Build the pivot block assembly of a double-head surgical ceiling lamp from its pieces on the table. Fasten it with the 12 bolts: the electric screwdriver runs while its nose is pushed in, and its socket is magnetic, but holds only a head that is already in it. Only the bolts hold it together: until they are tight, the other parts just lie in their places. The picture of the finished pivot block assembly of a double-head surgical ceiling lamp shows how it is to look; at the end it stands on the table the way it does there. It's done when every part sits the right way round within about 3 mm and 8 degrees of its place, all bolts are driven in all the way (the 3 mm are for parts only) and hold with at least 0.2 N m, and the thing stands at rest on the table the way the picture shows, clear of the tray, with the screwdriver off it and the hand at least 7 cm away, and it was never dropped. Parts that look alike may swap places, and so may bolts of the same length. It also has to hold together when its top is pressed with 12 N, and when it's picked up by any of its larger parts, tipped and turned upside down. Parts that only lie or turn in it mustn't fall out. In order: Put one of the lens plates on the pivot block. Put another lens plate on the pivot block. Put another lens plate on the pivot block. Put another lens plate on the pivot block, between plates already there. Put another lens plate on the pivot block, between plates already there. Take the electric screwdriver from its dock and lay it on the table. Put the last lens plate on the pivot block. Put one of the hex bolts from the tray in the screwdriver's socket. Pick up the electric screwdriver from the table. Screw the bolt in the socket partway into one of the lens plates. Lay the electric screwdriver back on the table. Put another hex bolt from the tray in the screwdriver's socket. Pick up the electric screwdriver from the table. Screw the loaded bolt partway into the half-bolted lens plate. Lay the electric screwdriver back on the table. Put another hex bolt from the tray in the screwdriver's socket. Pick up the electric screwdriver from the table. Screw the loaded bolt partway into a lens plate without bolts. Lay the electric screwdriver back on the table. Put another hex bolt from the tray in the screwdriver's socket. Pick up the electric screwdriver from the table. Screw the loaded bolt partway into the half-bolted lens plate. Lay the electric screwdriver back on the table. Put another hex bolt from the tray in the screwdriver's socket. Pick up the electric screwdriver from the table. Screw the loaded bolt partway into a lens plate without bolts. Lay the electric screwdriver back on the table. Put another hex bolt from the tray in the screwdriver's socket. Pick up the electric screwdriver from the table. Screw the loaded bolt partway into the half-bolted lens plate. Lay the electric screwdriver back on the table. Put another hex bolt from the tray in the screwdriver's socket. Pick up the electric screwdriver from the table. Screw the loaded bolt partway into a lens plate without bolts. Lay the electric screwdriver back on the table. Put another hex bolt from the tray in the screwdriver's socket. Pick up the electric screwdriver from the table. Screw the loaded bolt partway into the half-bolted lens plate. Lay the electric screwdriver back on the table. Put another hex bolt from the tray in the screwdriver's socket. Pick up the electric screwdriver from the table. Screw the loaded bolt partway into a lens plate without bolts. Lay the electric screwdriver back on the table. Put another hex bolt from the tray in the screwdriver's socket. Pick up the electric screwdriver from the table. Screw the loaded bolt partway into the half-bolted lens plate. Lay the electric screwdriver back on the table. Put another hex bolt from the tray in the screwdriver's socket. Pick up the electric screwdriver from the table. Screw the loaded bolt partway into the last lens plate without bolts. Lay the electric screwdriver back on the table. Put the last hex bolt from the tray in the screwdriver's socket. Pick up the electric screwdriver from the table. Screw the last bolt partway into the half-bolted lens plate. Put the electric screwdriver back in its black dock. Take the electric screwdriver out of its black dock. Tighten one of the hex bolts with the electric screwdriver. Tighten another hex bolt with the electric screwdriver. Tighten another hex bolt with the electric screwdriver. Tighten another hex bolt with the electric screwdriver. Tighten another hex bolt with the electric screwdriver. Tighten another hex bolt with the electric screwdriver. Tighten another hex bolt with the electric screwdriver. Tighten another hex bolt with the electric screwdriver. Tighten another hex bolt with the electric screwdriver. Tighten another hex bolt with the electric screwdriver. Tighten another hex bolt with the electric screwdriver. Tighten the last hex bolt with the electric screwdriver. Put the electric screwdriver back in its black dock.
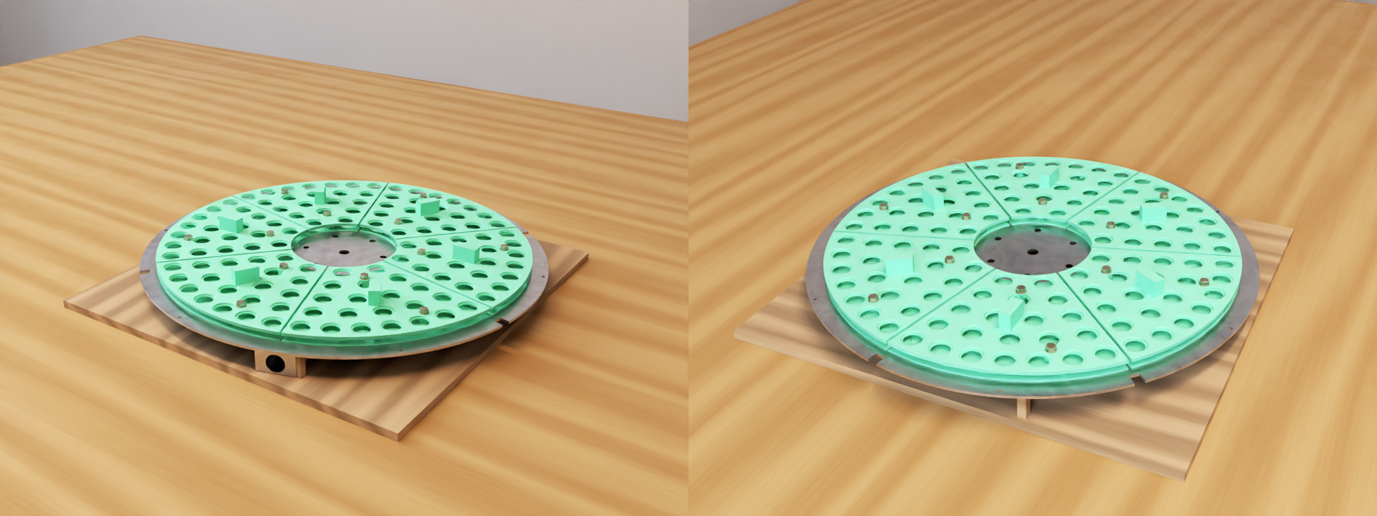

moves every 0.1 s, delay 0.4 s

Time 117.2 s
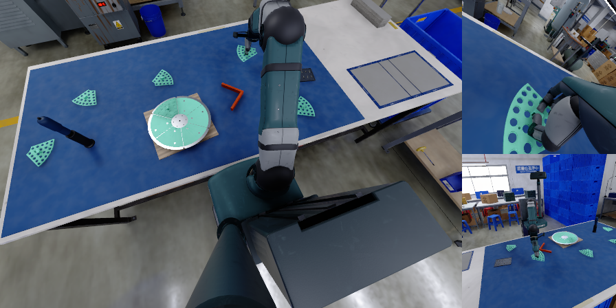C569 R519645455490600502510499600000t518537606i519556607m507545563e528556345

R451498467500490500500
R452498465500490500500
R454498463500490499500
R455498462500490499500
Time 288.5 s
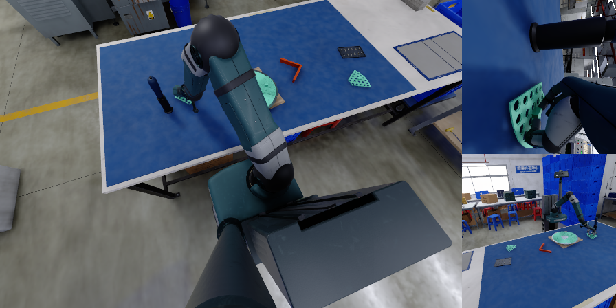C569 R439666406512573567402500519007t517531606i518563607m507543573e492552328

Rt501512494i502488494m500500497
Rt501510495i502489495m500500497
Rt501508496i502491496m500500497
Rt501507496i502492496
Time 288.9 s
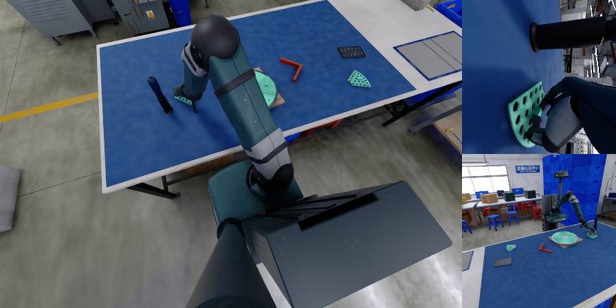C569 R439666406512573567402500519004t518534605i518562606m507543569e492552328

Rt501506497i501493497m500501498
Rt500505497i500494497
R500497500t500504498i500495498
R501493500m500501499
R501489500
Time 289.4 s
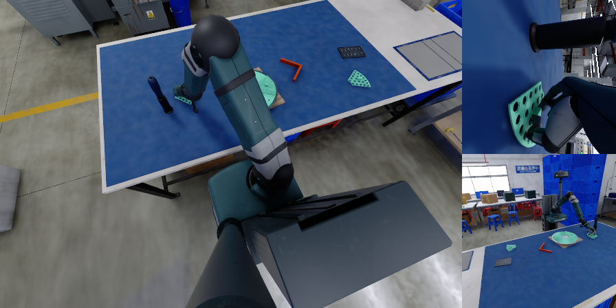C569 R439666406512573567402499519004t518534606i519562607m507544564e492552328

R500490501t501506498i501494498
R500493501
Rt501505498
hold
R500500500i501495498
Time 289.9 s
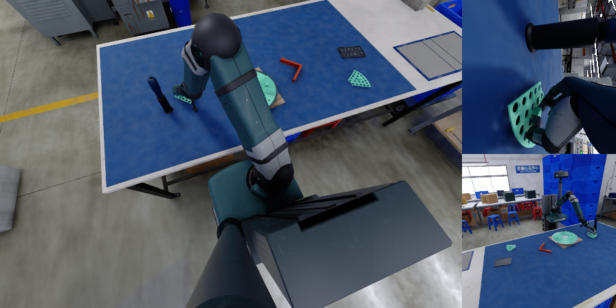C569 R439663406513573567402500519005t518533606i518562607m507545563e493551327

Rt500504498
hold
Ri501496498
hold
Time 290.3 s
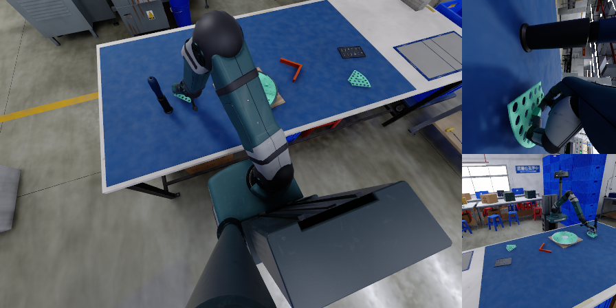C569 R439661407513573567402500519005t518533606i518561607m507545562e494550327

Rt500504499
hold
hold
hold
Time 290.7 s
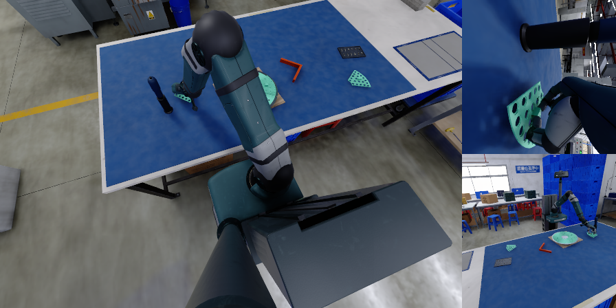C569 R439661407513573567402500519005t518533606i518561607m507545562e493550327

Rt501505498
R500493500
R500484500
R509475501499502500500
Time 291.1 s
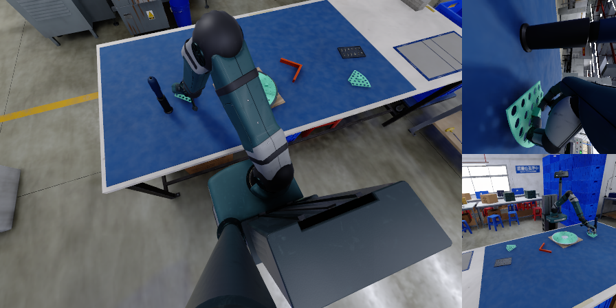C569 R439661407513573567402500519006t517533606i519561607m507545562e493550327

R520469503499504500500
R534474506499507501500
R546486508499509501500
R553495509499511501500
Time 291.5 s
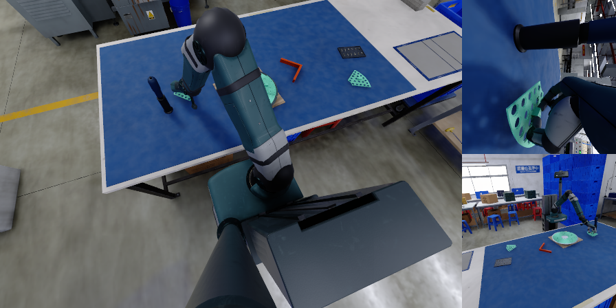C569 R439657407513573567402500519005t518533606i519561607m507545562e495548325

R555498507499511501500
R556499505499511501500
R556499505499512501500
R555498503499512502500
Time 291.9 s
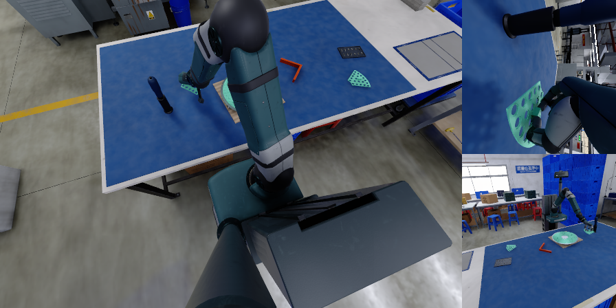C569 R455649409519575564404499529005t518533606i519561607m507545562e503541321

R555498499499512502500
R555498496500512501500
R555498495500512501500
R555499493499512501500
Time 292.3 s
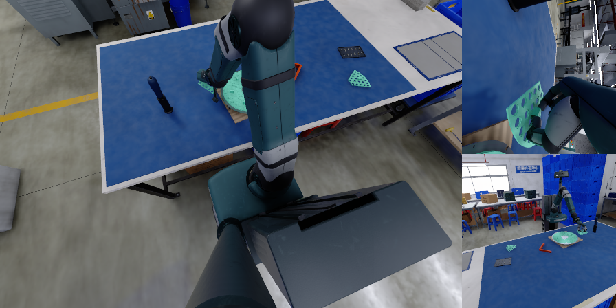C569 R477648410527576559411497545005t518533606i519561607m507545562e511537319

R554499490499512501500
R554499486499513502500
R555497483500513502500
R555496481500513501500
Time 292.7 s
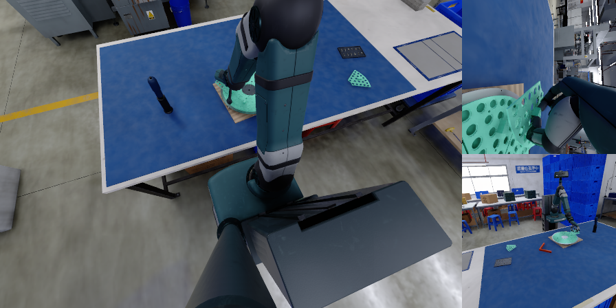C569 R499647407534577553420495559005t518533606i519561607m507545562e519534316

R552497479499513501500
R546499479499512501500
R541501481500511501500
R532505486500509501500
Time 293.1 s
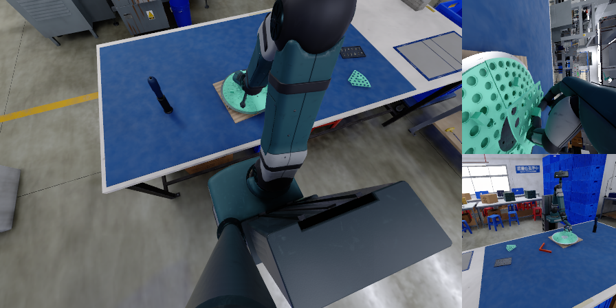C569 R521647400541579546432493573005t518533606i519561607m507545562e526531311

R523511491500506500500
R515516495500504500500
R509519497
R505518499t501505498
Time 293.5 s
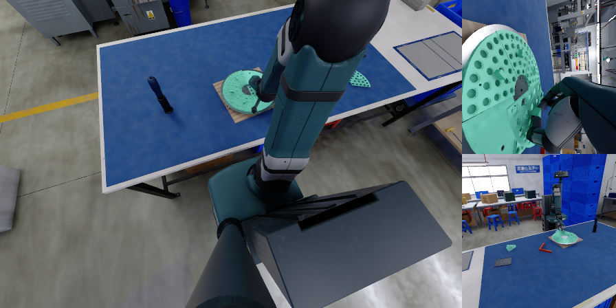C569 R538647391546580538445492583005t518533606i519561607m507545562e531528305

R503515500
R502509500500500500500
hold
R500500499500500500500
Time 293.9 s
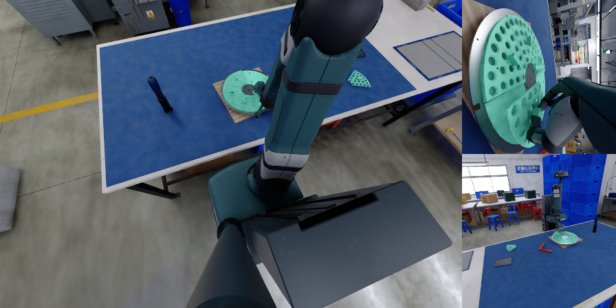C569 R543653389547580536449492586005t518533606i519561607m507545562e533530310

hold
hold
hold
hold
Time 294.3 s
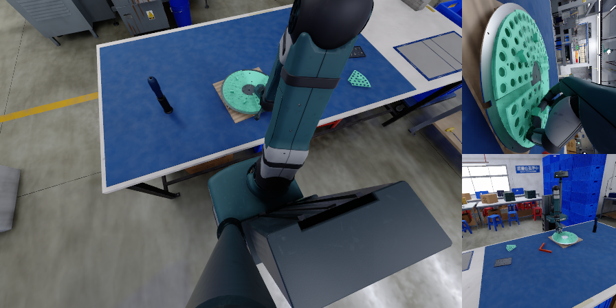C569 R544657389548580536449492586005t518533606i519561607m507545562e534532315

Ri500496499
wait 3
Rt501504498
Ri501496498
R500501500i501497498
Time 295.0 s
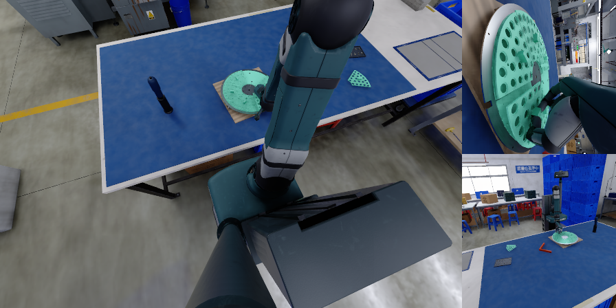C569 R544657389548580536449492586005t518533606i518561607m507545562e533532314

R501502501500501501500t500503499m500500501
R502502501499502502500
R502502501499503503500t500504498i500496498
R501502500t500505498i500495498
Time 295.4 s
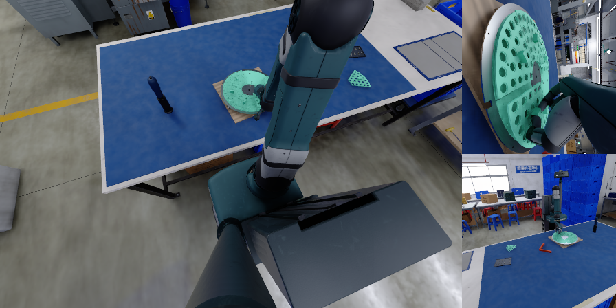C569 R544657389548580536449492586005t518533606i518561608m507545562e533532314

R501504500500501501500
R501504500m500500499
R501504500
R500503500t501505498
